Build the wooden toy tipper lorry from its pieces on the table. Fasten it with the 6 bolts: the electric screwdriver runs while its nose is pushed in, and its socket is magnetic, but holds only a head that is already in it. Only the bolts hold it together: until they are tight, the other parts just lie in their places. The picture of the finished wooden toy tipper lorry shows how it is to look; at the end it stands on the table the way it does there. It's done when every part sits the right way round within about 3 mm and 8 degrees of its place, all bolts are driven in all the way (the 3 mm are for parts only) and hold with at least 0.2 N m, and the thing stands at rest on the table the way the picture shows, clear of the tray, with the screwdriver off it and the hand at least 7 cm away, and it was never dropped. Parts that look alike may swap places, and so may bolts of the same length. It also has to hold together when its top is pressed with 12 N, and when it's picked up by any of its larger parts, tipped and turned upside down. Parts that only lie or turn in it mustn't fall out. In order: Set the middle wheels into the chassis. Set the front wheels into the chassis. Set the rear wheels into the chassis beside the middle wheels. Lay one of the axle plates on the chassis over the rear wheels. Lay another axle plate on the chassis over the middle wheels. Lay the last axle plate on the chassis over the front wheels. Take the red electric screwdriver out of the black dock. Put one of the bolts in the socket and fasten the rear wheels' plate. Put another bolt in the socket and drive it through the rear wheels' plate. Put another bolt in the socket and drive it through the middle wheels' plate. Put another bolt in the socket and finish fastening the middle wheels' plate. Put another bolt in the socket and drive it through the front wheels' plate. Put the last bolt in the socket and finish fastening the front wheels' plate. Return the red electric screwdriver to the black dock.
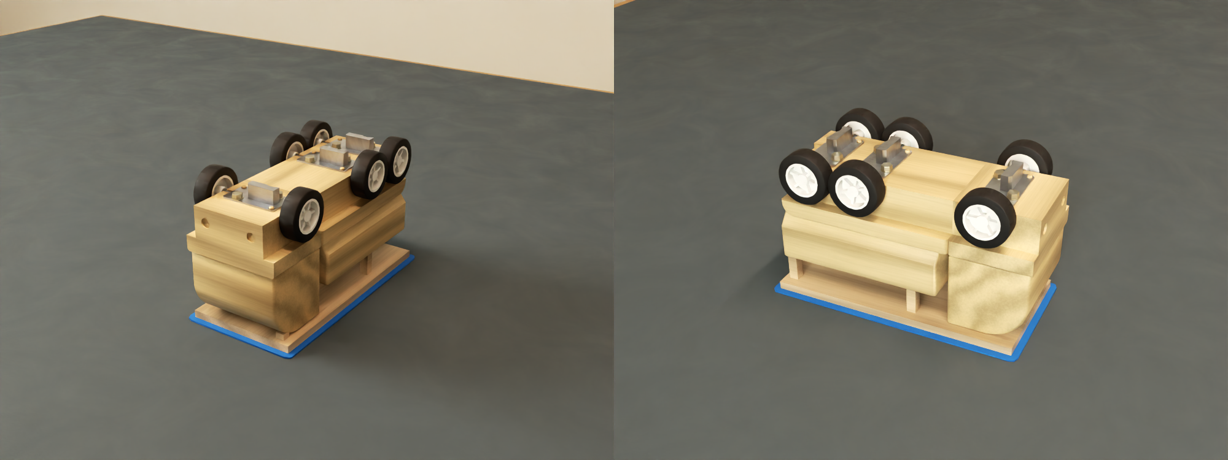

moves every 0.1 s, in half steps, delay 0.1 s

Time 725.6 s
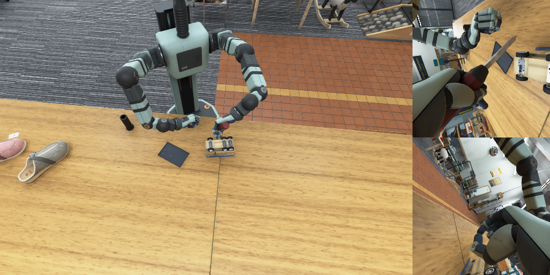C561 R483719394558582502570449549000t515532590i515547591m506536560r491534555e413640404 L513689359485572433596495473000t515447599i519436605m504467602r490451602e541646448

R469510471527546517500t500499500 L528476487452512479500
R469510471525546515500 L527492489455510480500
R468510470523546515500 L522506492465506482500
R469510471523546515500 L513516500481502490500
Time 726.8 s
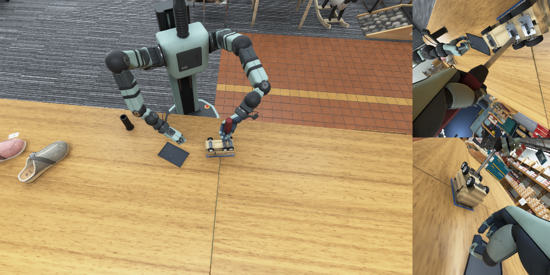C561 R462727373527596500576478438000t514530590i515549591m506536562r491534556e408627413 L521687354489540409589463473000t515447599i518436605m504467602r490451602e537638450

R472510471510552515500
R472510471507552515500
R470510470507552515500 Li500507500
R469510471504552515500
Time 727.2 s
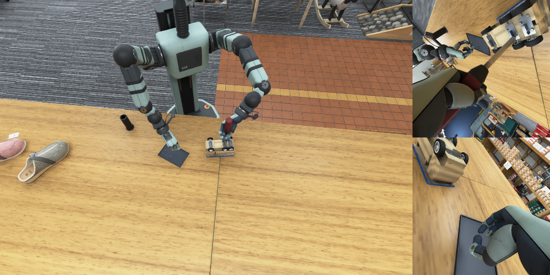C561 R455729366516599499548491413000t514530590i515549591m506536562r491534556e417623415 L521687354489540409589463473000t515447599i518435605m504467602r490451602e537638450

R469510471504554515500
R470510470501554514500
R474512475500546513500 Li500508499
R483518485499528508500
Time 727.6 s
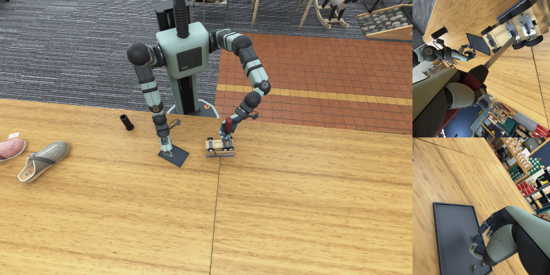C561 R448732359504600498511497401000t514530590i515549591m506536562r491534556e431623416 L521687354489540409589463473000t515447599i518435605m504467602r490451602e537638450

R491522495501514504500
Li500506500
R498502501
hold
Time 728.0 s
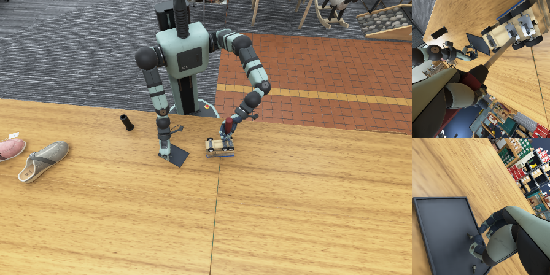C561 R445736356500600498497498400000t514530590i515549591m506536562r491534556e436626415 L521687354489540409589463473000t515447599i518436605m504467602r490451602e537638450

hold
Li500507500
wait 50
L502498506
hold
L504496505
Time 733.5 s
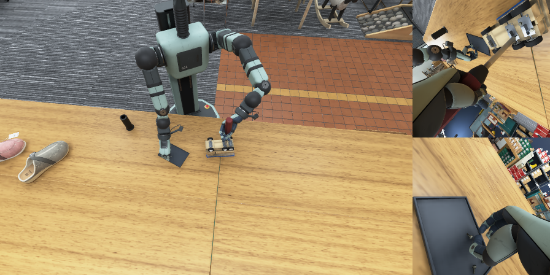C561 R445736356500600498498498400000t514530590i515549591m506536562r491534556e436626415 L521687354489540409589463473000t515447599i518435605m504467602r490451602e537638451

L501496504
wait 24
Li500508499
hold
Lt501476483
Li500506500
Lt501476482
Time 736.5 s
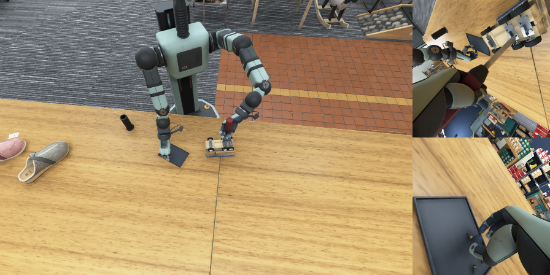C561 R445736356500600498498498400000t514530590i515549591m506536562r491534556e436626415 L521687354489540409589463473000t515448599i518437605m504467602r490451602e537638451

Lt501474481
hold
hold
hold
Lt502475481
hold
hold
Li500507500
Lt501476482
hold
hold
hold
hold
Lt502476482
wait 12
L498500504
L498506504
L498508504
hold
